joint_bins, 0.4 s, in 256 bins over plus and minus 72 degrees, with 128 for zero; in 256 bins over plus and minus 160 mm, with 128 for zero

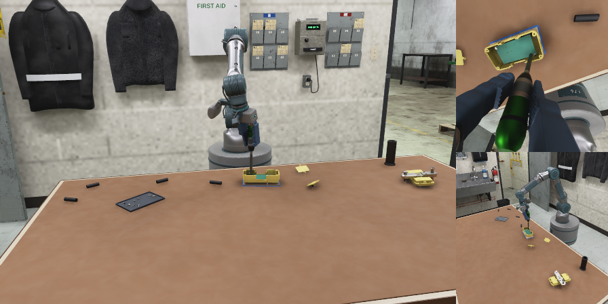R joints -19 17 104 12 74 -148, 432 190 163, -30 10 -95, -30 -95 -1, 29. Torso joints 17. Base. Camera 1810 648 550, -89 -35 -28, -36 93 -2

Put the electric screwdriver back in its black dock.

128 128 128 128 128 128 0 128 128 128 128
